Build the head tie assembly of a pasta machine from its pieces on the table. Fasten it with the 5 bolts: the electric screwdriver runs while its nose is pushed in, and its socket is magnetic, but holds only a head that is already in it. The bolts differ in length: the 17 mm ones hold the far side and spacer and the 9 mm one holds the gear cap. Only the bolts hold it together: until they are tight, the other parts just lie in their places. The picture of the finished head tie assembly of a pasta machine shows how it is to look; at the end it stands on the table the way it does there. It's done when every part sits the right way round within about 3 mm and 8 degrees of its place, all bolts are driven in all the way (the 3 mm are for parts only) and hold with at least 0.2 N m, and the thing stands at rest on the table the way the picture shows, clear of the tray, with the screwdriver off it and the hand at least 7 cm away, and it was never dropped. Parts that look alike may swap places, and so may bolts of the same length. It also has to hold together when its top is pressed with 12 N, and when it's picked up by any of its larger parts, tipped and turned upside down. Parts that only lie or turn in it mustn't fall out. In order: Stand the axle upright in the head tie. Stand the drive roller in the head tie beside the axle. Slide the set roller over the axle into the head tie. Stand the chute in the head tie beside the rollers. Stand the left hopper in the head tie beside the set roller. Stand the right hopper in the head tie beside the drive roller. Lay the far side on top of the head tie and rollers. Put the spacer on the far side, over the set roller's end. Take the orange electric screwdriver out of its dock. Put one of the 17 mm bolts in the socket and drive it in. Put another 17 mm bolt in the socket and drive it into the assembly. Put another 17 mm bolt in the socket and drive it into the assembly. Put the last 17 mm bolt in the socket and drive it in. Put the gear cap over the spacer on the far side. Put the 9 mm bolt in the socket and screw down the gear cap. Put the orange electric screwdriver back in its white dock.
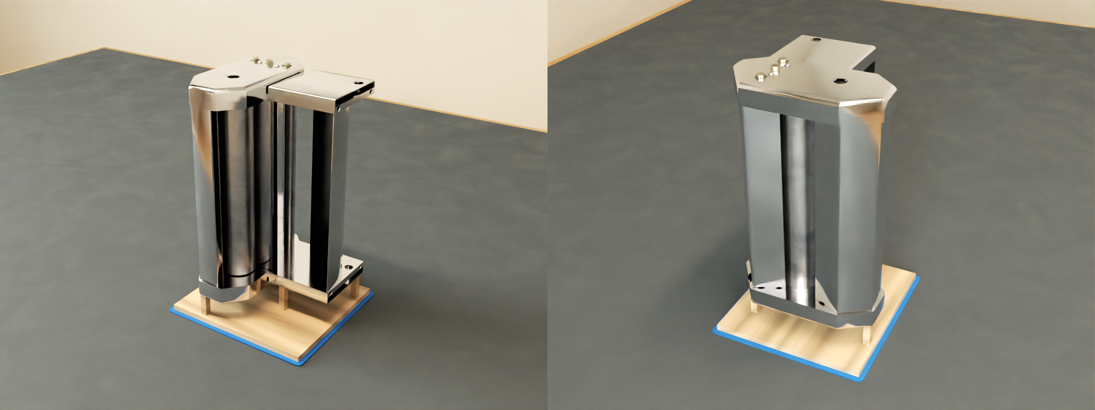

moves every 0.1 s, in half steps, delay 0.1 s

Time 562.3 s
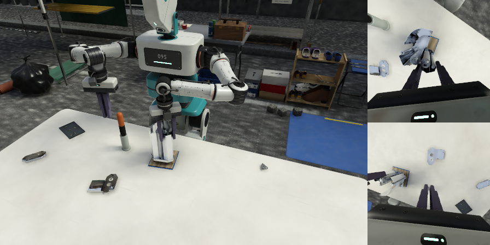C535 R412649484501600499401501511008e373600546 L476679482501600500596499527048e550623486

hold
hold
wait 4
L500506500501500502514
L500506500501500502506
hold
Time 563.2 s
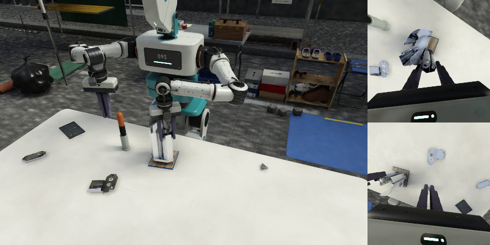C535 R412649484501600499401501511008e373600546 L476679482501600499597499526048e550623486

hold
hold
hold
hold
hold
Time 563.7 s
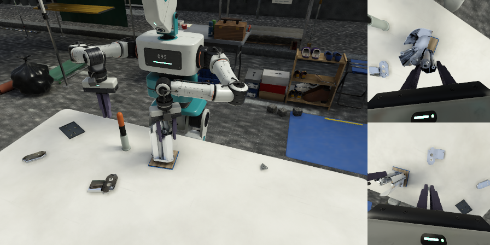C535 R412649484501600499401501511008e373600546 L476680482501600500597499526054e550624486

hold
hold
hold
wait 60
L500484500
L500458500
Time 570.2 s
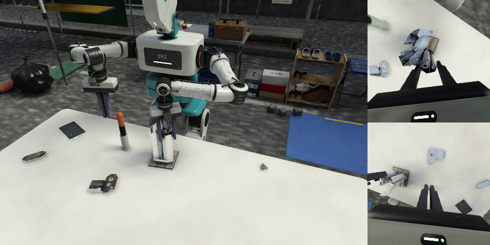C535 R412649484501600499401501511008e373600546 L476680483501600500597499526054e550624486

L499432498e493460495
L500414500e495436497
L500410500e496424498
Re500500500 L500414500e497422503
L501432502e499432508
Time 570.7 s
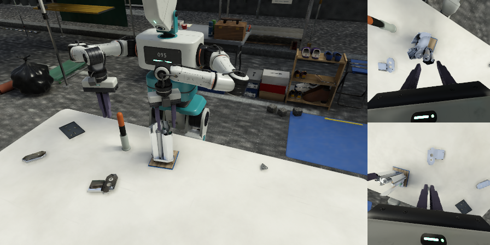C535 R412648484501600499401501510008e372598546 L475660482500600500597500526054e549610486

L502446499
L502464499
hold
L500500500
hold
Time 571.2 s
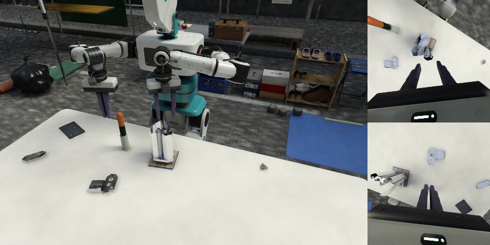C535 R412648484501600499401501511008e373600546 L476648483501600500597500526054e549600487

hold
B500500501
R505500496 L506500500 B498500509
R518500490500496500500 L518500500500496500500e520494504 B495500523
R537498481500490500500 L537500500500490500500 B492500538
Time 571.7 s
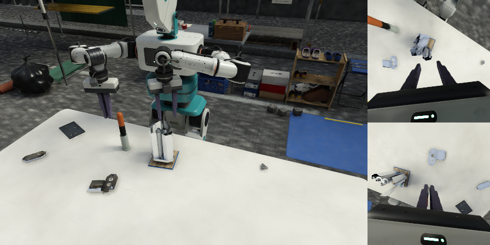C535 R415649482501600499400501508008e374600545 L479649483501600500596499528054e550600488

R548498477500488500500 L548500501498488501500 B489500552
R550500478498488501500 L548500503500488500500 B487499561
R544500483498490501500 L539498506500490500500 B486499566
R529498491 L526498506500494500500 B486499567
R515500495500498500500 L514500504 B487499564
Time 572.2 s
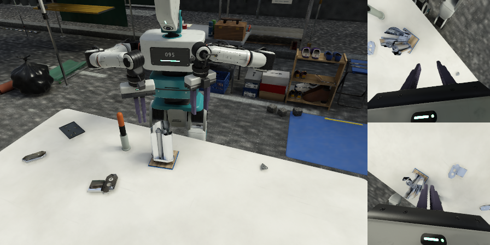C535 R455649474501600500403501476008e399599525 L516648494500600499582500557054e582601515

R497500500 L497500500 B489499556
R480500501499504498500 L482500494502504499500 B491499545
R463500503499508498500 L470500486502508499500 B494500531
R450502504500510500500 L460500482500510500500 B497500515
R444502503500512500500 L456502480500512500500
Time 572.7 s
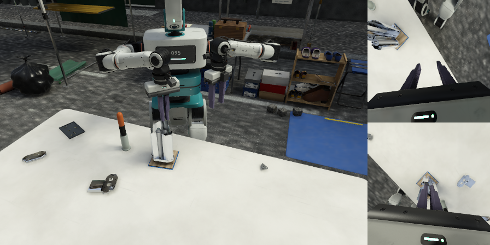C535 R474648476501600499407500463008e414599516 L531648505500600500573500568054e595601540

R450502504502512499500 L459500483499510498500
R467500505 L472500490499506498500
R485498505500502500500 L489500496500504500500
L499500498
L499500498
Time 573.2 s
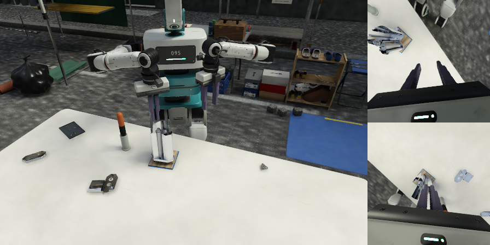C535 R465649477501600499405501469008e404600518 L524648502501600500578499563054e588600535

R499500498
hold
hold
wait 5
R496502498500498500540
R479514491500494500540
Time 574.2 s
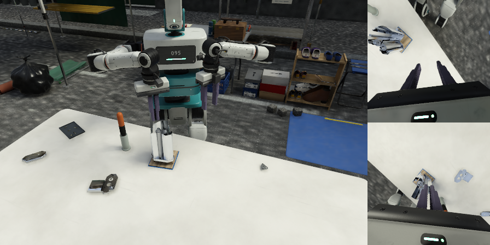C535 R464649477501600499405501469008e404600518 L524648502501600500578499563054e588600535

R459528483500488500540
R438540474500478500540
R427546471498472501540
R425548465497470500534
R426548461499468498500
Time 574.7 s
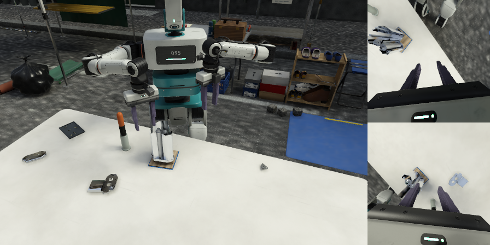C535 R452657472501600499411501454073e396605520 L524648502501600500578499563054e588600535

R423544463498468501500
R423544469498466501500
R428544469497466500500
R431544470498466501500
R434544470498466501500
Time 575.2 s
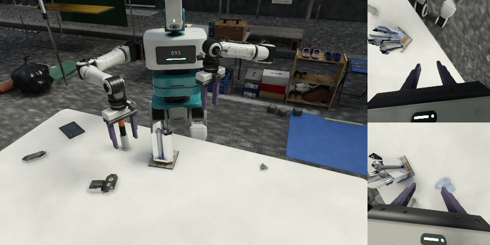C535 R431670462502600499430500429086e386611524 L524648502501600500578499563054e588600535

R437544470497466500500
R437544473497466500500
R440544473498464501500
R442546473497464503500
R445548473496466501500
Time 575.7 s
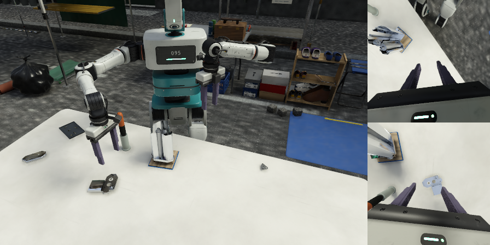C535 R414682454503600498457500410086e384616525 L524648502501600500578499563054e588600535

R448550476497466500500
R455552478498466501500
R467556483498466501500
R478556490498470501500
R488548495498480501500
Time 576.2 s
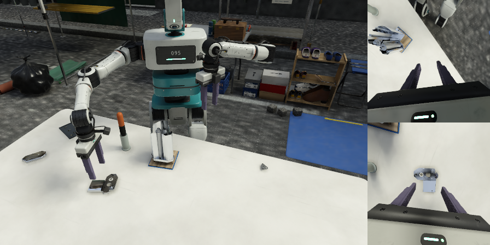C535 R401697448503600498489498401086e386623524 L524648502501600500578499563054e588600535

R496536495
R500520497
hold
R500500500
hold
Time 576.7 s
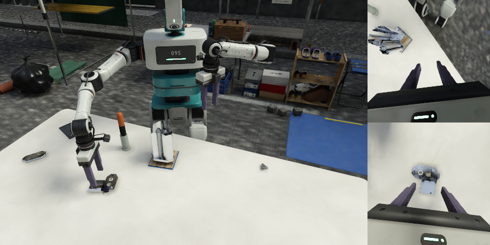C535 R400705447503600498498498400086e389626524 L524648502501600500578499563054e588600535

hold
hold
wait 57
R500510500
R499536498497502500500
R500552497
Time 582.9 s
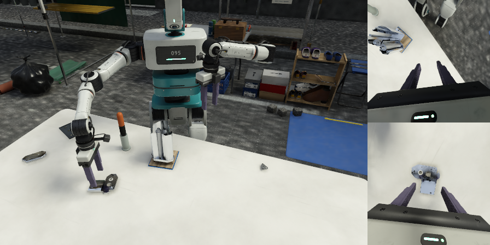C535 R399706447503600497498497400086e389627524 L524648502501600500578499563054e588600535

R502546499500502500500
R502534499
R499526498
R499518498
R500512497
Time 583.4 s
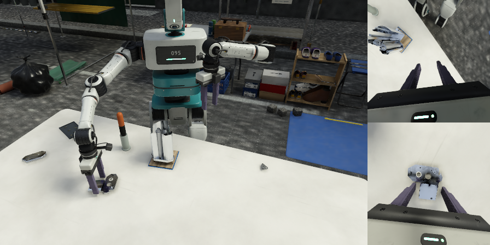C535 R399717447503600497496497400086e393632523 L524648502501600500578499563054e588600535

R502508499
hold
hold
hold
R500500500500500500460
R500500500500500500460
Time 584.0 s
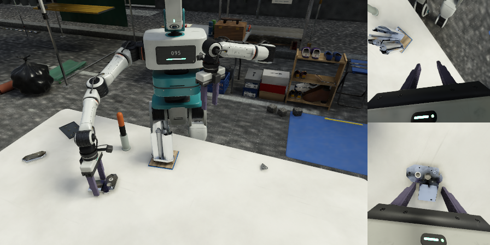C535 R400719446503600497496497400086e394633523 L524648502501600500578499563054e588600535

R500500500500500500460
R500500500500500500460
R499500498500500500490
R500500500500500500490
R500500500500500500490
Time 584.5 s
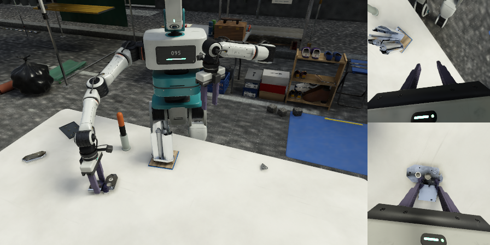C535 R400719446503600497496497400062e394633523 L524648502501600500578499563054e588600535

hold
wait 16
R500498500
R501478502
R501450504
R507424505499510498500
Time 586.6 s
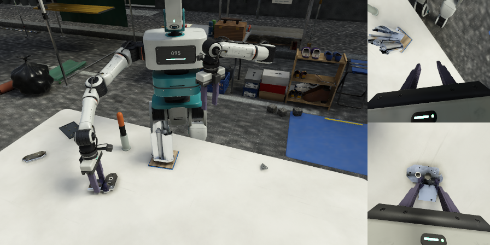C535 R400716447502600497496497400062e393632523 L524648501501600500578499563054e588600535

R511414509502520499500
R521414519502528499500
R532418528502534499500
R540420537502534499500
R545420543503532497500
